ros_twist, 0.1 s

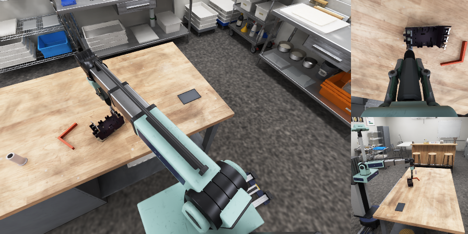R 741 211 232, -1 0 -100, -36 93 0, 29. Base. Camera 20 138 899, 52 -25 -82, -44 -90 0

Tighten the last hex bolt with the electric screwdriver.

twist: {linear: {x: 0.002, y: 0.000, z: -0.025}, angular: {x: 0.00, y: 0.00, z: 0.00}}
gripper: {position: 0.000}
cmd_vel: {linear: {x: 0.000, y: 0.000}, angular: {z: 0.00}}
